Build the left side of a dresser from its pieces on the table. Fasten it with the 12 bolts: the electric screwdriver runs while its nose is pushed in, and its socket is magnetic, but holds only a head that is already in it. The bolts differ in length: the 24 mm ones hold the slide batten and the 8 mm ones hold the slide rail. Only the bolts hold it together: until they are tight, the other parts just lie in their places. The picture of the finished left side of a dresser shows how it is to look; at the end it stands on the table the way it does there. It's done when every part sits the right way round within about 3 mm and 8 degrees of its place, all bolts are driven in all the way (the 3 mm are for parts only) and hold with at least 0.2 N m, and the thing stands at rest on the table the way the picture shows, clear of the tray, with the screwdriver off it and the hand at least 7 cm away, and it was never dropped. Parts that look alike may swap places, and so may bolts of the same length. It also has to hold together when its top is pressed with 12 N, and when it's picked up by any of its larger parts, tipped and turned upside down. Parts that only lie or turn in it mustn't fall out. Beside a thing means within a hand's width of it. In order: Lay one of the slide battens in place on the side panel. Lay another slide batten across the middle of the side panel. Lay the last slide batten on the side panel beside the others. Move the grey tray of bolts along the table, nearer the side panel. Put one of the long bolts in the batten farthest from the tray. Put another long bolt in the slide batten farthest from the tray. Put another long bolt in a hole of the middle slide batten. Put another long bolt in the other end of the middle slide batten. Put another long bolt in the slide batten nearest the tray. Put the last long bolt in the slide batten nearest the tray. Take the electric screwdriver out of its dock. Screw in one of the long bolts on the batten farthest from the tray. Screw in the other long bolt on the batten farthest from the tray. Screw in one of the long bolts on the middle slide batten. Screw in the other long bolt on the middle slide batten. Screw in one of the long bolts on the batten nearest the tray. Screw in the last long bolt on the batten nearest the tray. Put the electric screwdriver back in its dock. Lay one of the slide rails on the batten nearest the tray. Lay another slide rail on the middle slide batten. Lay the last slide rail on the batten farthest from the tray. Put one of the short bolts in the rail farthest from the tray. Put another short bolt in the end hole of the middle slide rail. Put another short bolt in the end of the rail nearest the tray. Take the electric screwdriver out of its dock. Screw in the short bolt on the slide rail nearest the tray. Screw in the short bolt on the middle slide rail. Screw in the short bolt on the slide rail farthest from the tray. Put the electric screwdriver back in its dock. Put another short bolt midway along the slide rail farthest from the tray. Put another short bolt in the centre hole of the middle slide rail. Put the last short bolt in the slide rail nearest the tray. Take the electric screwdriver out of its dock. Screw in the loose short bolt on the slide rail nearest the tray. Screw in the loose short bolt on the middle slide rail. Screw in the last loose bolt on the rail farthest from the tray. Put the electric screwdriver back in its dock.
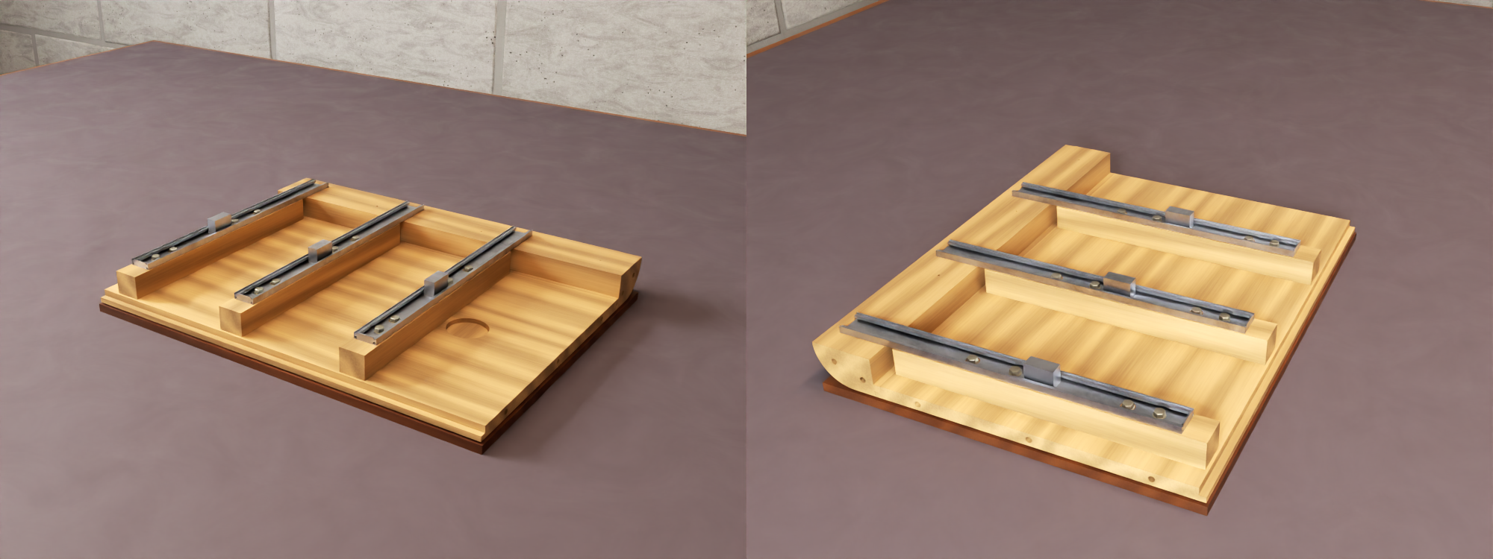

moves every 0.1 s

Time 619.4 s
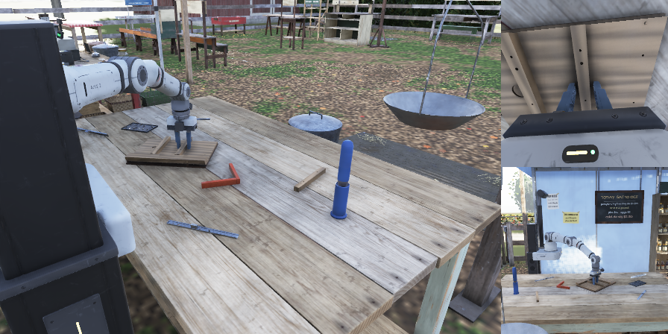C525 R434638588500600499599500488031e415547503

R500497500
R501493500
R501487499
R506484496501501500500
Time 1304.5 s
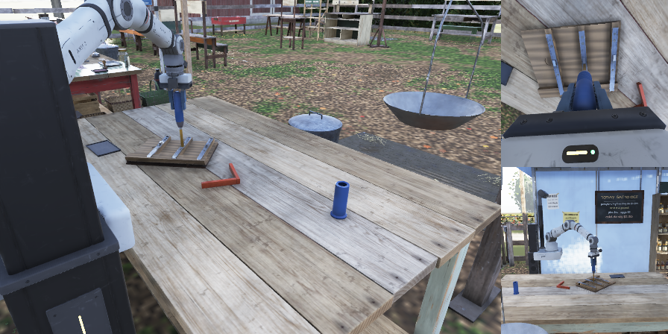C525 R433595582501600500599499488032e413504497

hold
hold
R500509501
hold
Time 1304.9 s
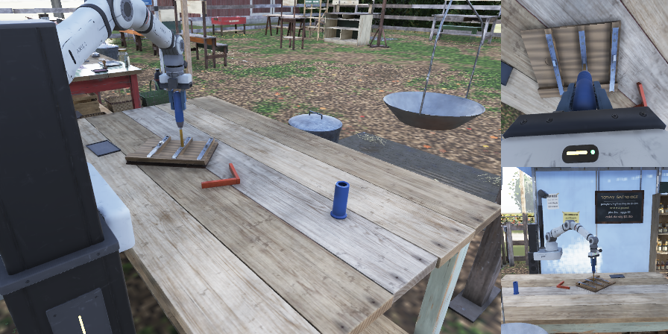C525 R433595582501600500599499488032e413505497

hold
R500509500
hold
hold
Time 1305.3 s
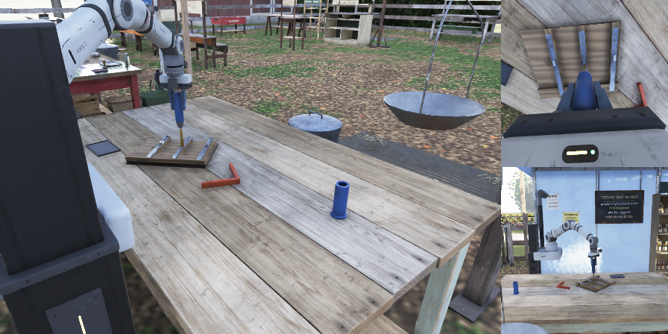C525 R433595582501600500599499488032e413505497

hold
hold
hold
hold
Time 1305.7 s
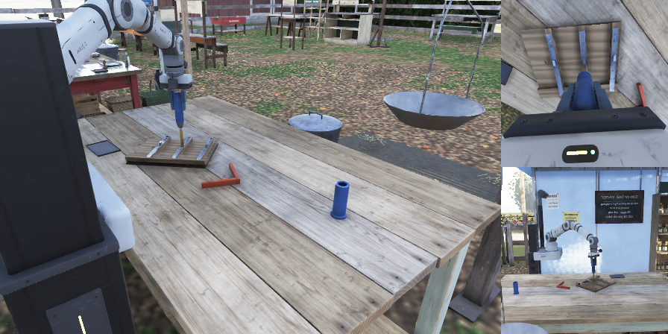C525 R433595582501600500599499488032e413505497

hold
hold
hold
hold
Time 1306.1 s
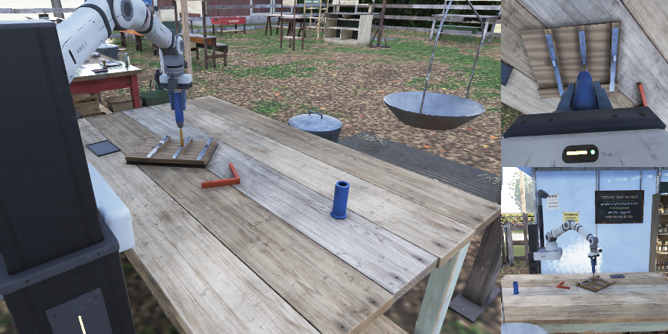C525 R433595582501600500599499488032e413505497

hold
R500506500
R500504500
R500501500
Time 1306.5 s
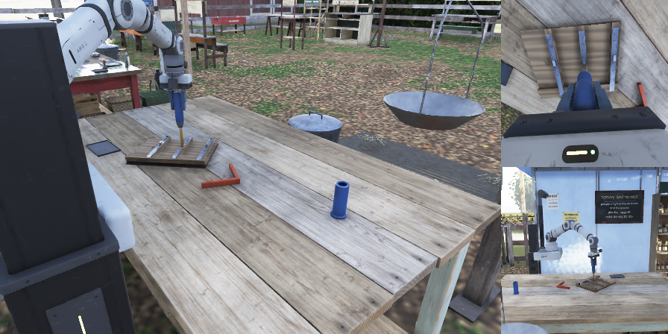C525 R433595582501600500599499488032e413504497

R500499500
R500499500
hold
hold
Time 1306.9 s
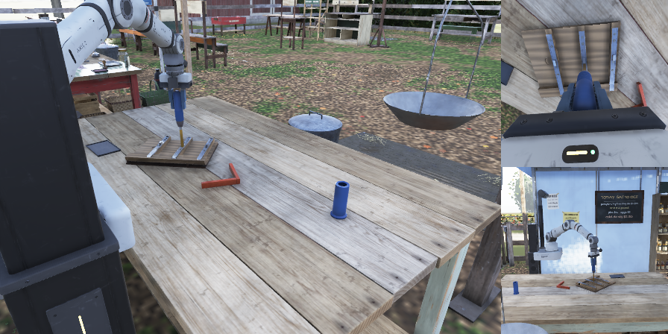C525 R433594582501600500599499488032e413504497

hold
hold
hold
hold
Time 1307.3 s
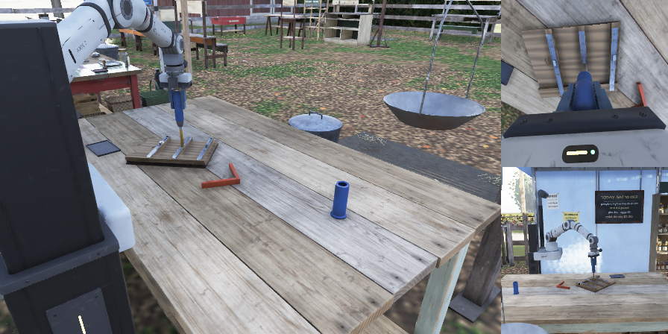C525 R433594582501600500599499488032e413504497

hold
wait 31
R500500500
R500499500
R500498500
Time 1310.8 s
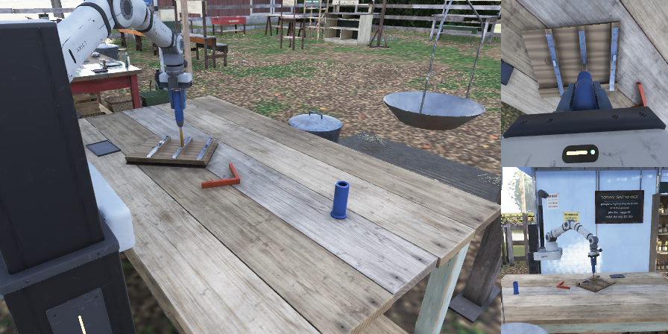C525 R433594582501600500599499488032e413503497

R501497500
R501495500
R500493500
R500491500
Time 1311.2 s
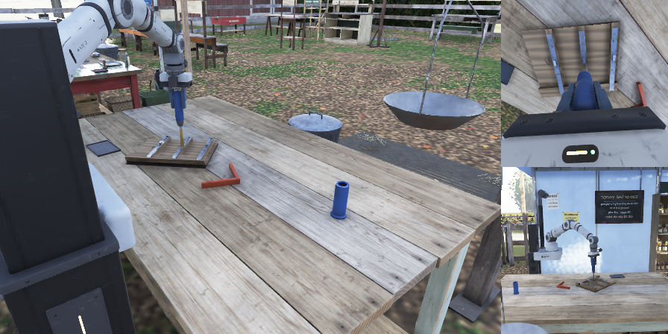C525 R433593582500600500599500488032e413503497

R499491499
R499490500
R500489500
R504491500
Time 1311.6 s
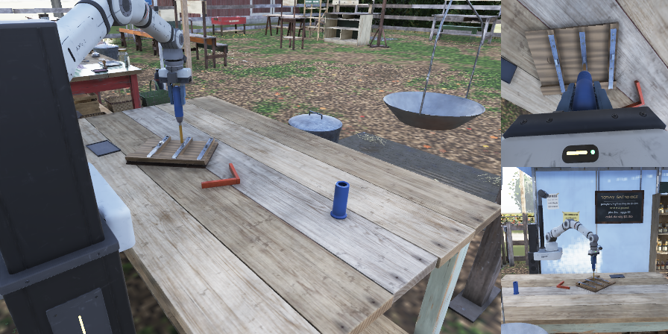C525 R433589582501600500599499488032e413501496

R510493500
R518492500
R526491499
R534492499500500501500
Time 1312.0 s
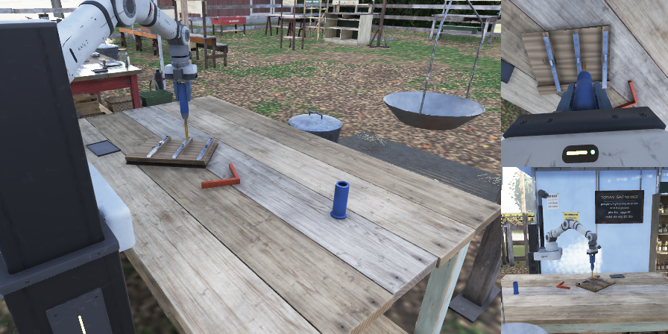C525 R438587582501600500599499488032e416503496

R539495499
R536499500
R529502499
R519502500
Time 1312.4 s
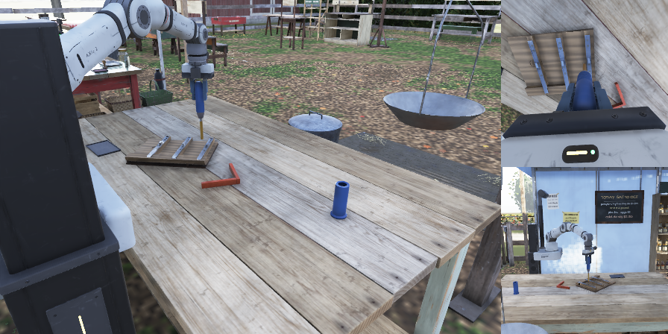C525 R455586582499600500599501488032e425510496

R512501500
hold
R501499499500500501500
hold
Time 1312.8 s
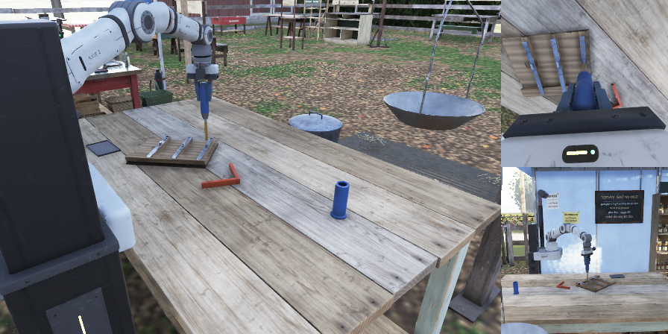C525 R458586582499600500599501488032e426512496

hold
hold
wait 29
R500499499
R500501498
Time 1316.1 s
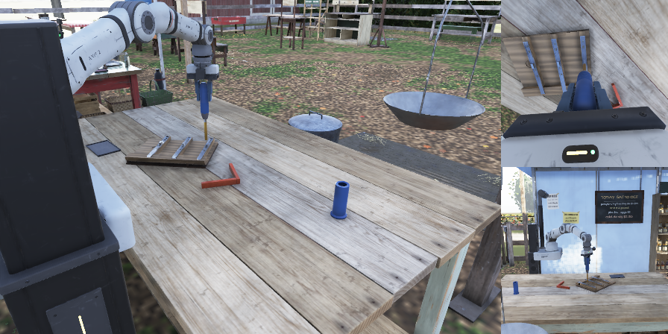C525 R458586582499600500599501488032e426512496

R500504496
R500508494
R500507494
R499505496
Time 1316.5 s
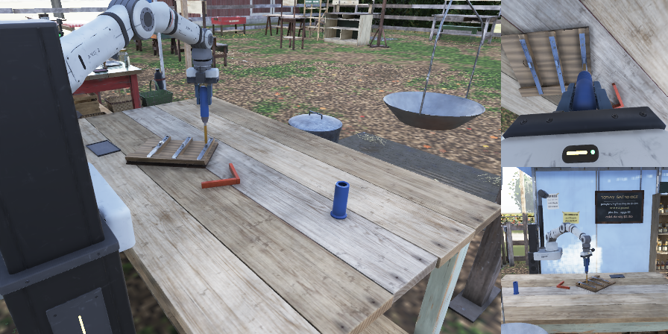C525 R458590580499600500599501488032e426510495

R499503498
R500503499
R500503500
R500503500
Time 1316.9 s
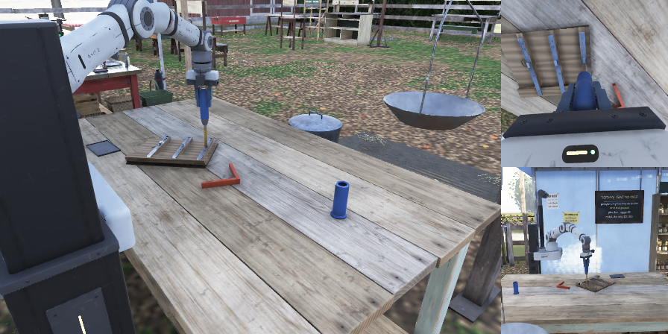C525 R458591580499600500599501488032e426510495

R500502501
R500502500
R500501500
R500501500
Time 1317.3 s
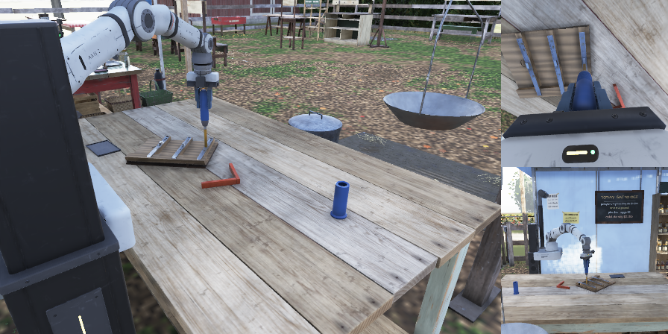C525 R458593580499600500599501488032e427511496

hold
hold
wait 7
R500500499
R500499498
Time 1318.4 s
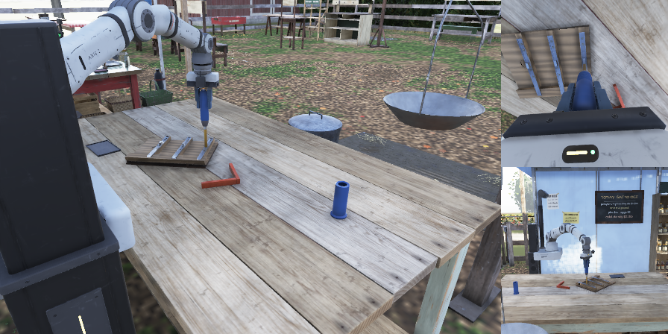C525 R458593580499600500599501488032e427511496

R500499497
hold
R500499498
hold
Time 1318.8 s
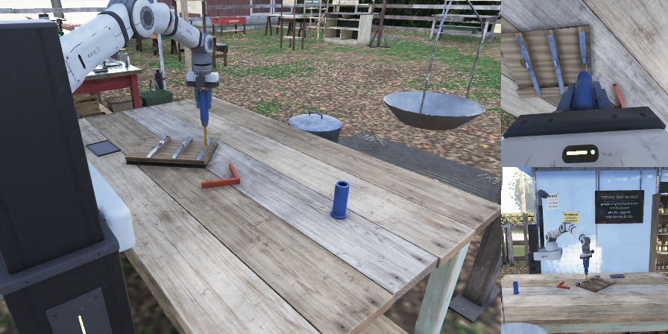C525 R458593579499600501599501488032e427509495

hold
R500500499500506500500
R500500499500516500500
R500500499499523500500
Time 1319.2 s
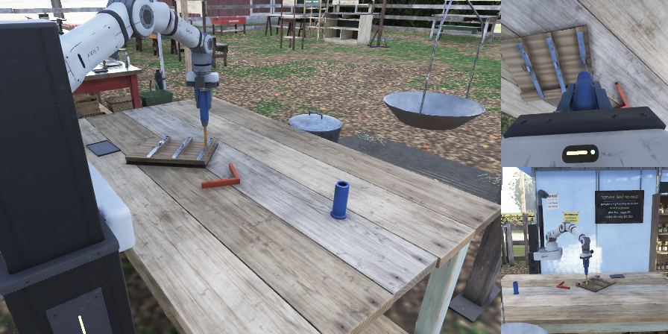C525 R458593579499600501597502477032e427508495

R500499500499525500500
R500498500500526500500
R500498499500526500500
R500498499500525500500
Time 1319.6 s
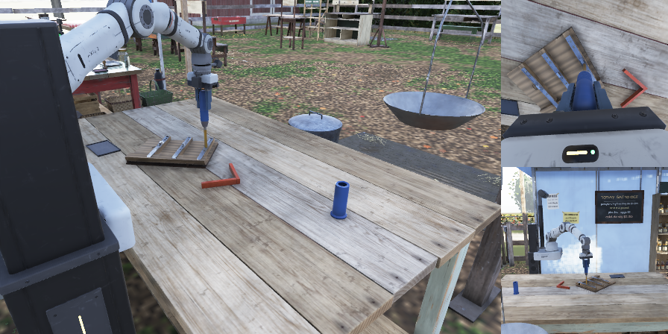C525 R458593579499600501584501446032e426509495

R499499500500525500500
R499499500500525500500
R500498499500525500500
R500498499500525500500
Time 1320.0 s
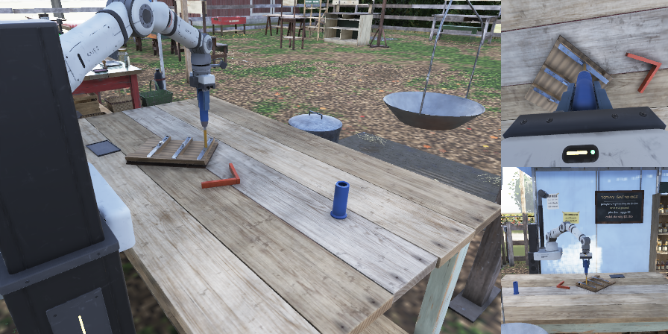C525 R458593579500600501554501416032e426508495

R500498499500525500500
R499499500500520500500
hold
R500500500500502500500
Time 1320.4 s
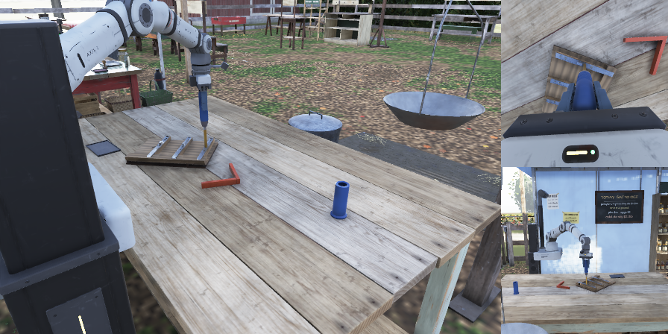C525 R458593579500600501529501404032e426508495

R500500500
R500500500
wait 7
R500501500
R500503500
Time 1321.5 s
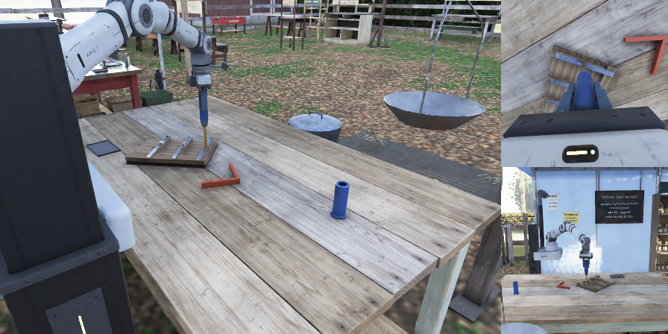C525 R458593579500600501529501404032e426508495

R500505500
R500508500
R500509500
R500508500
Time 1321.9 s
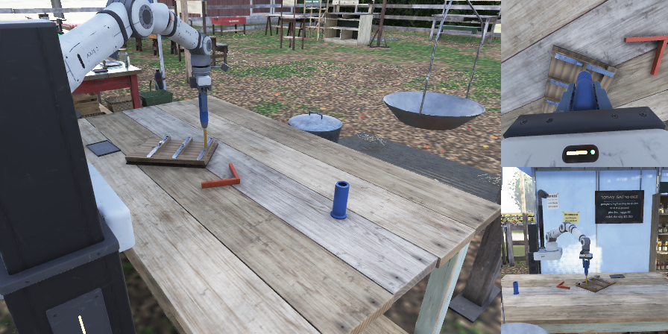C525 R457594579500600501529501404032e426509495

hold
R500508500
hold
R500508500
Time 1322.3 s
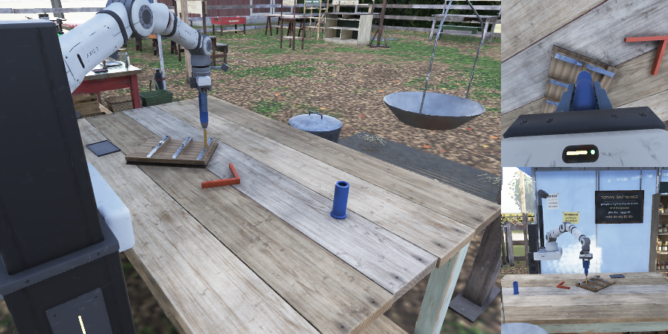C525 R457594579500600501529501404032e426509495

hold
R500508500
hold
R500508500
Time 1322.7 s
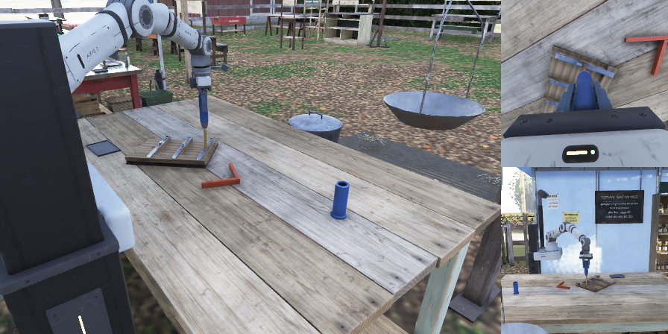C525 R457595579500600501529501404032e426509495

hold
R500508500
hold
R500509500
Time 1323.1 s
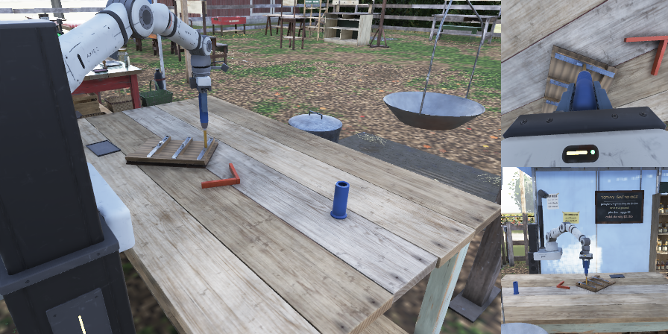C525 R457595579500600501529501404032e426509495

hold
hold
hold
hold
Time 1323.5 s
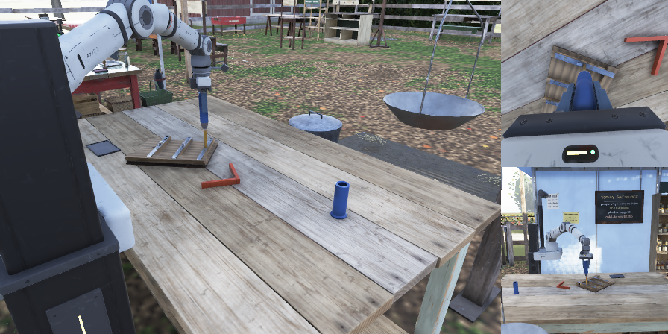C525 R457595579500600501529501404032e426509495

R500509500
hold
hold
hold
